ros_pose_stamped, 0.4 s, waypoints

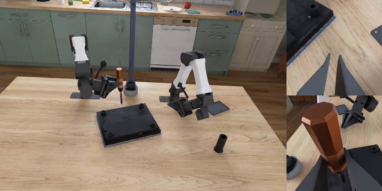R 268 -50 257, -28 90 -34, 95 31 4, 31. L 215 246 82, -31 -72 -62, -77 57 -29, 14. Camera 1206 48 850, -81 3 -58, 0 100 5
right_pose: {position: {x: 0.2676, y: -0.0504, z: 0.2568}, orientation: {x: -0.469, y: -0.670, z: -0.350, w: 0.456}}
right_gripper: {position: 0.0314}
left_pose: {position: {x: 0.2150, y: 0.2456, z: 0.0824}, orientation: {x: 0.349, y: -0.829, z: 0.305, w: 0.313}}
left_gripper: {position: 0.0145}

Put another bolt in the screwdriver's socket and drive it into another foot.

right_pose: {position: {x: 0.2715, y: -0.1249, z: 0.2387}, orientation: {x: -0.574, y: -0.593, z: -0.392, w: 0.406}}
right_gripper: {position: 0.0214}
left_pose: {position: {x: 0.1924, y: 0.3305, z: 0.0625}, orientation: {x: 0.222, y: -0.914, z: 0.256, w: 0.222}}
left_gripper: {position: 0.0175}
